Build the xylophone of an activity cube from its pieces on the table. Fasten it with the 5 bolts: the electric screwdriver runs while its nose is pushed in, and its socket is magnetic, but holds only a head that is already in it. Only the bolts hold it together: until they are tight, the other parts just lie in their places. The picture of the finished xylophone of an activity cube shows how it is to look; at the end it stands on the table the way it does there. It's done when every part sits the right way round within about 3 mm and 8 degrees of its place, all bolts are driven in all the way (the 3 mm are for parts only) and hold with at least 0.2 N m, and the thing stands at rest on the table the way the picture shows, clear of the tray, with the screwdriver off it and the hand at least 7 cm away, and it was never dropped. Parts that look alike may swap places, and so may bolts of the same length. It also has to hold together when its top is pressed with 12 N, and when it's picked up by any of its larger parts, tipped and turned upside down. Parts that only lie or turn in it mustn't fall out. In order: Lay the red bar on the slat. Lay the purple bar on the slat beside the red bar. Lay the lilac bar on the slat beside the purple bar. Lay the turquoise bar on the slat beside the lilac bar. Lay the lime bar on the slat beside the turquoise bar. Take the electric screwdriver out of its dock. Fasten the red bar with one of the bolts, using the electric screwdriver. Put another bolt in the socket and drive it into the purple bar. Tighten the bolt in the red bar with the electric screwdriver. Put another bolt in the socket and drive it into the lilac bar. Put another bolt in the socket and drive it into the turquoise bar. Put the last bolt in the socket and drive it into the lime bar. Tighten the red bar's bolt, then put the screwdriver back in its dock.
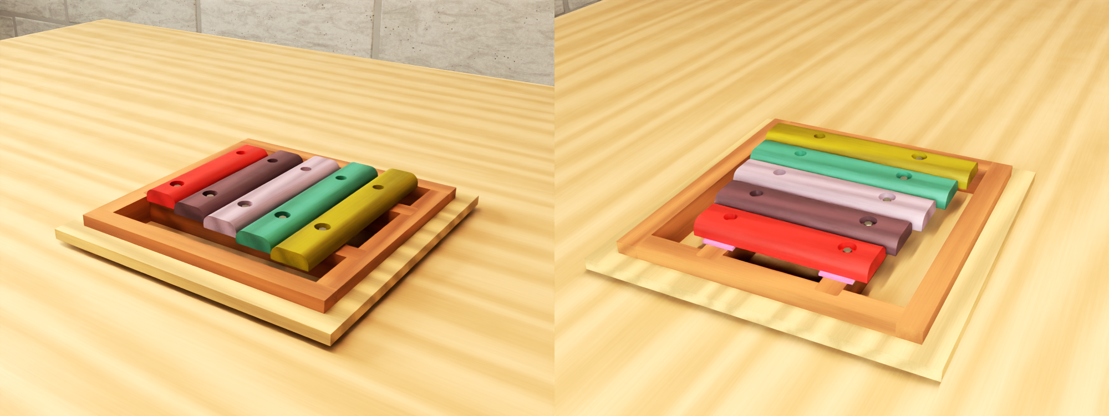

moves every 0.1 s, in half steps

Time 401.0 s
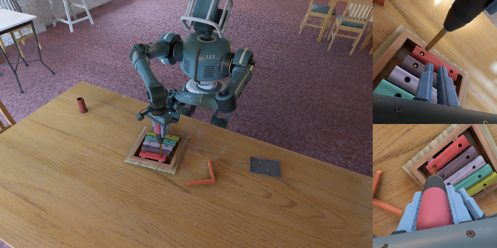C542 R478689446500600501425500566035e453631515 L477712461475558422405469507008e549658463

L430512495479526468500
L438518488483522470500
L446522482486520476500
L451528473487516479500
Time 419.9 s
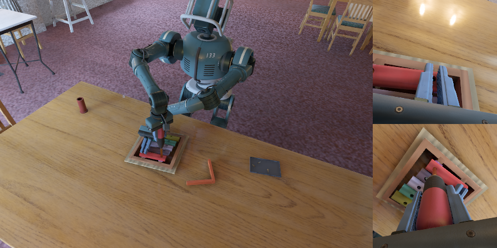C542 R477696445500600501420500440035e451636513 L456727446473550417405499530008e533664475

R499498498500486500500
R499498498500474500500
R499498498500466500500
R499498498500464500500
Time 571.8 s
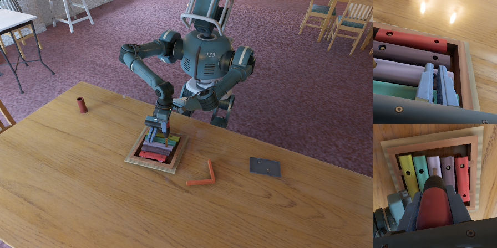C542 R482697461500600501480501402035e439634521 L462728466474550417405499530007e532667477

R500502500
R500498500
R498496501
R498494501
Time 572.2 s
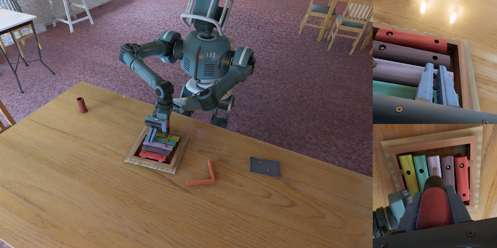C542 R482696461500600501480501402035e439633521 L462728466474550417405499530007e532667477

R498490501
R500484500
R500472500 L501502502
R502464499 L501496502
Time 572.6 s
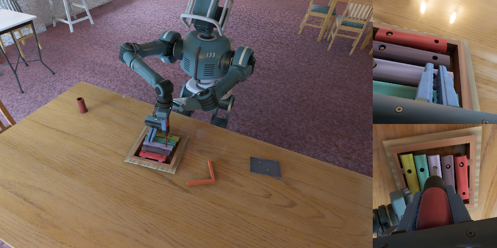C542 R482694461500600501480501402035e439632521 L462728466474550418405499530007e532667477

R502458499 L503488505
R503460501 L507478514
R503468501 L512474523
R500476500 L519470529502500504500
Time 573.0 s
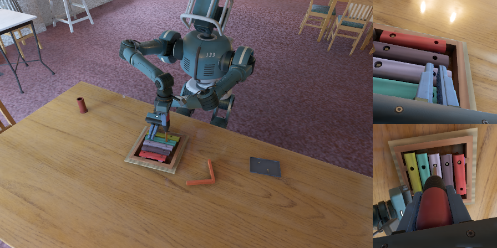C542 R482686461500600501480501402035e440629522 L463724469474550418405500530007e532665476

R500484500 L529470526504496504500
R498492501 L541474520507492510500
L554480509510488515500
L564486497514482524500
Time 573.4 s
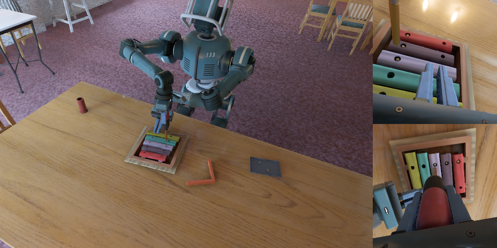C542 R482683461500600501480501402035e440628522 L472718474474553419404491526007e537663472

L572492488521476532500
L577498484523470538500
L581500479524466539500
L581502475525466541500
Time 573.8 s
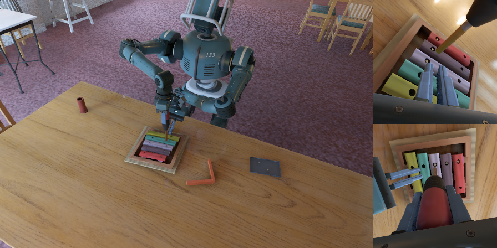C542 R482683461500600501480501402035e439628522 L488718471475559423407463502007e552668463

L581504471525464541500
L580506467524462539500e598520478
Re504492503 L577506466523462538500
L578504468523462538500
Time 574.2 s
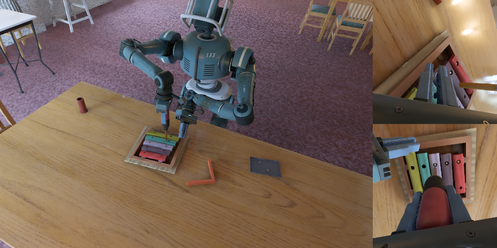C542 R482684461500600501480501402035e440628522 L505719464477566428425441470007e574672458

L581502469523460538500
L580504471522460536500
L580504471524458535500
L581504473524458535500
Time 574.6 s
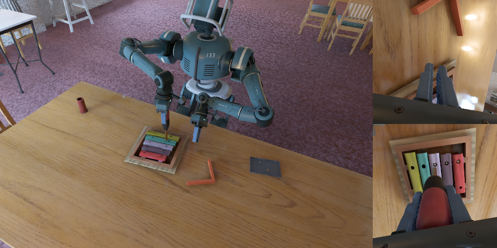C542 R482684461500600501480501402035e440627522 L522720458479572434457432440007e598675460

L581504473521456534500e604490529
L582504472521456532500
L582504472521454532500
L581504475520454530500
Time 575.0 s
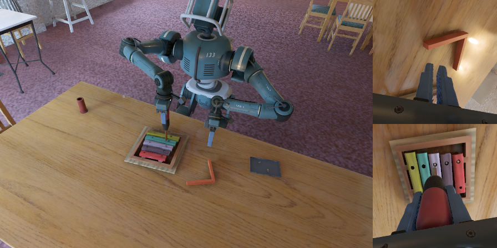C542 R482684461500600501480501402035e440627522 L539721453481577439497437422007e620672467

L581504473520454530500
L578504472519454529500
L580504471519452529500
L581504471519450529500
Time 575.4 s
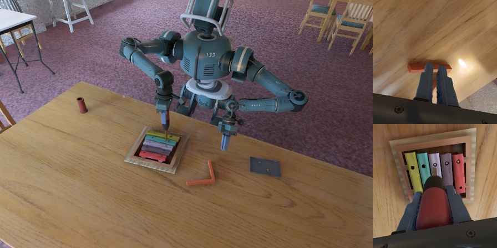C542 R482684461500600501480501402035e440627522 L556722447484581444537453420007e637665479

L583504470518450527500
L582506472517450525500
L577506475516450523500
L577506475516448523500
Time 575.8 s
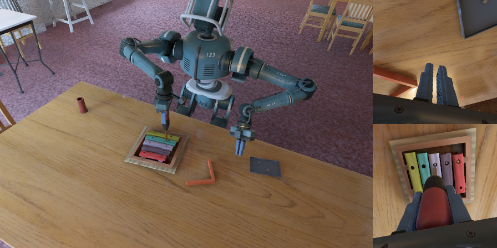C542 R482684461500600501480501402035e440627522 L573723441488586450572473437007e648656490

L581506473516448523500
L582506472515448521500
L581506473514448520500
L581506471513452518500
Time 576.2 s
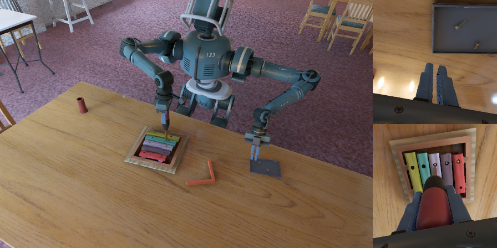C542 R482684461500600501480501402035e440627522 L589724435492589456594493468007e653650498

L581510471512460514500e511490526
L573514472509470509500
L556516479504482504500
L539518485
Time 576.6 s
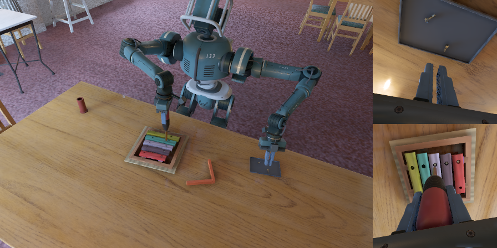C542 R482683461500600501480501402035e440628522 L604726429494592460599502490007e654648502

L525522492500498500500
L511524495
L501524497
L497514499
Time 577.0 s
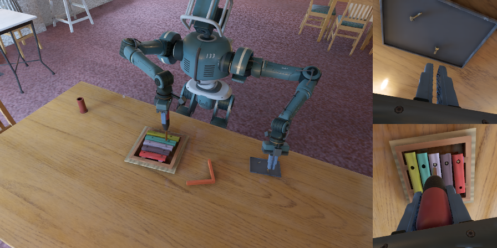C542 R482684461500600501480501402035e440628522 L608731428495592460600502491007e654648501

L498506501
hold
hold
hold
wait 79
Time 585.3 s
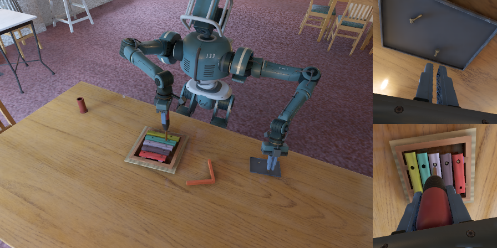C542 R482684461500600501480501402035e440628522 L607732428495592460600502491007e654649501

L500508500500502500500
L498514501500506500500
L498520501500508500500
L498522501500506500500
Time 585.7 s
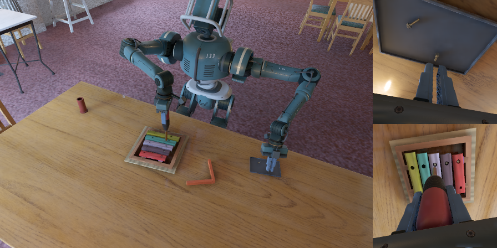C542 R482684461500600501480501402035e440628522 L607735428493592460599502487007e654649500

L500520500
L499514498
L500508500
L498506501
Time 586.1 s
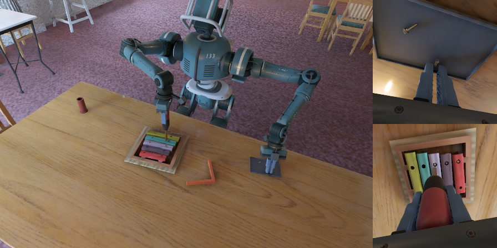C542 R482684461500600501480501402035e440628522 L607738428493592461599502486007e653650499

L500504500
hold
hold
L500500500500502500503
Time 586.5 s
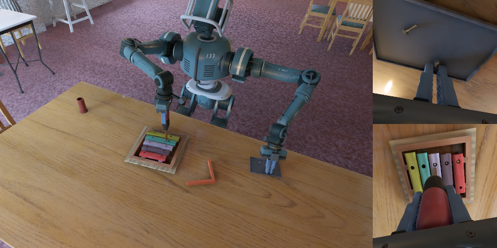C542 R482684461500600501480501402035e440628522 L607738428493592461599502487007e653651499

L500500500500502500503
L501500502500500500497
L500498504
L500498504
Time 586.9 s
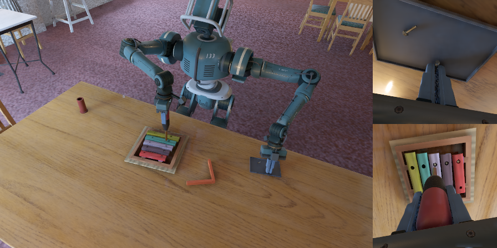C542 R482684461500600501480501402035e440628522 L607738428493592461599502486003e653650499

L501500506
L503502505502500499505
L502502499514500497500
L500502496527500496500
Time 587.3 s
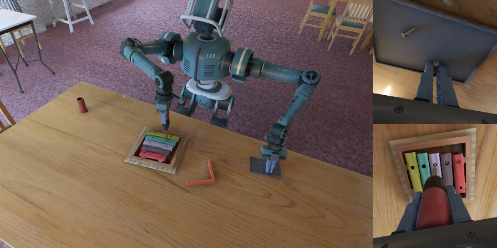C542 R482683461500600501480501402035e440628522 L607739429494594467599501486007e653651498

L496502497533500495500
L498504501536500496500e478522460
L499504503536500496500
L501504502531500496500
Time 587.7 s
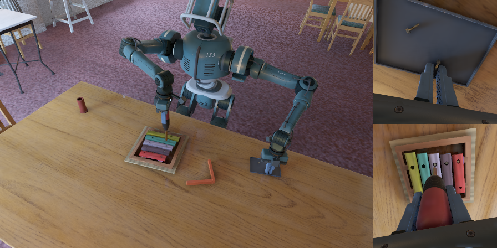C542 R482683461500600501480501402035e440627522 L607739429497600492599502486007e648656491

L501504502519500497500
R500496500 L500502500
L500502500
hold
hold
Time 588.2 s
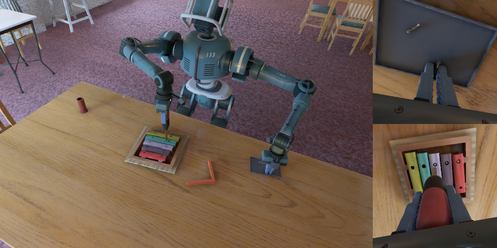C542 R482683461500600501480501402035e440627522 L607739429498600497599502486007e646658488

L500502500500500500497
hold
hold
hold
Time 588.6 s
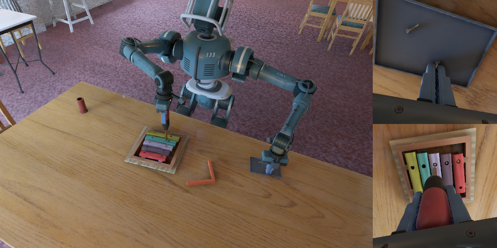C542 R482683461500600501480501402035e440627522 L607739429498600497599501487002e646658488

L498502501500500500497
hold
hold
L500502500500500500504
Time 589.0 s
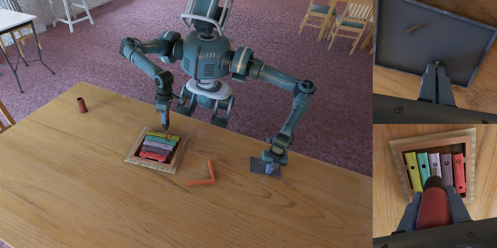C542 R482683461500600501480501402035e440627522 L607739429498600497599501487002e646658488

hold
L500502500
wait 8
L500502500500500500490
hold
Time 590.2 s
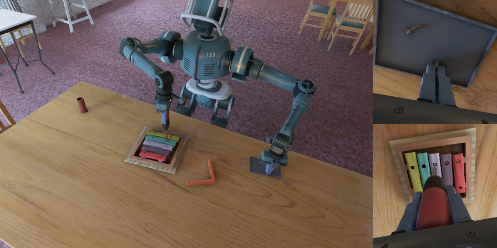C542 R482683461500600501480501402035e440627522 L607739429499600497599501487002e646658488

hold
hold
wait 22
R500494500 L500500500
R501484502 L500488500
